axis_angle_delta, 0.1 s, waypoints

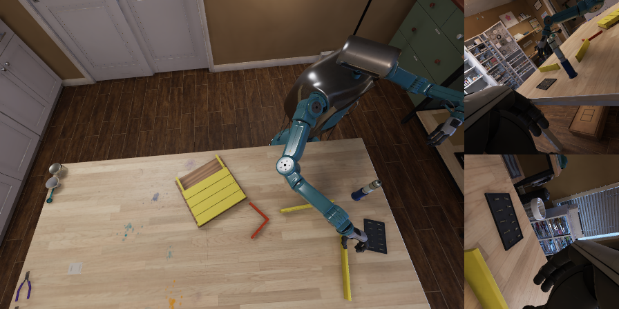R 675 -462 129, 43 -29 -85, 64 77 7, 31, tips 15 23 124, 21 70 125, 4 69 125. L 537 251 142, -2 -31 -95, -40 87 -28, 36, tips 15 -21 125, 21 -72 125, 4 -72 126. Base. Camera 473 -873 1157, -41 21 -89, 55 83 -6

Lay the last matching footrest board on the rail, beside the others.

right position: 0.9 -0.6 -3.2; rotation: -0.01 -0.01 1.00 0.6; gripper: 1.1; thumb: 0.1 1.6 -0.4; index: 0.0 -1.0 -0.3; middle: 0.0 -0.5 -0.2
left position: 0.0 0.0 0.0; rotation: -0.24 -0.65 -0.72 0.5; gripper: 3.6; thumb: 0.0 0.0 0.0; index: 0.0 0.0 0.0; middle: 0.0 0.0 0.0
base: 0.1 0.0 0.0
